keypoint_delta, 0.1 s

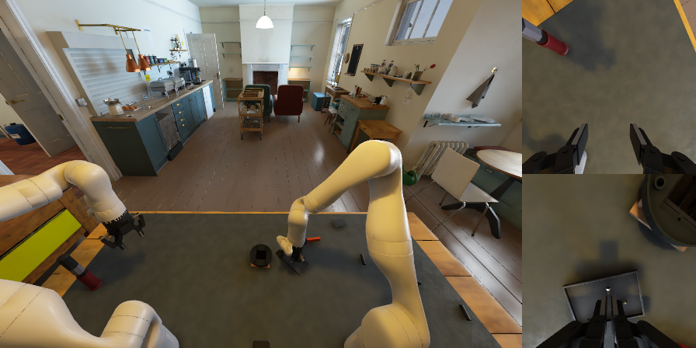R 156 801 452, 5 100 3, -48 0 88, 5. L -500 592 405, 0 100 1, 52 -1 85, 56. Camera 843, 0 58 82, 100 0 0

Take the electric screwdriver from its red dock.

R500500500502500496498500504 L449489488497501499499499497
